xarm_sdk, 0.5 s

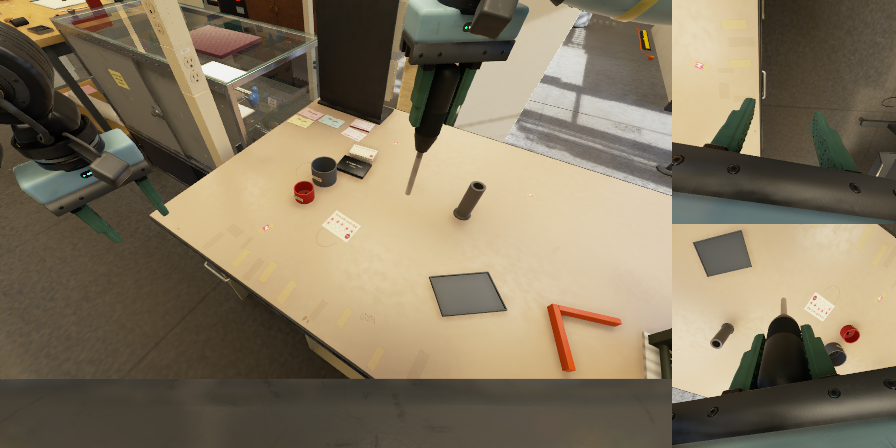R 514 -132 388, 1 0 -100, -11 99 0, 36. L 421 302 272, 0 0 -100, -73 68 1, 60. Base. Head 0 52. Camera 175 1 578, 61 0 -79, 0 -100 0
right.set_servo_cartesian([513.6, -132.4, 388.4, 179.9, 0.5, -173.5])
right.set_gripper_position(277)
left.set_servo_cartesian([421.1, 301.6, 271.8, 179.6, 0.0, -133.0])
left.set_gripper_position(462)
base.move(0.0, 0.0, 0.0)
head.move(0.0, 52.0)

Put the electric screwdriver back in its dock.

right.set_servo_cartesian([512.8, -133.4, 389.7, 179.8, 0.6, -173.6])
right.set_gripper_position(200)
left.set_servo_cartesian([420.4, 300.8, 272.1, 179.6, 0.0, -133.1])
base.move(7.0, 18.0, 4.1)
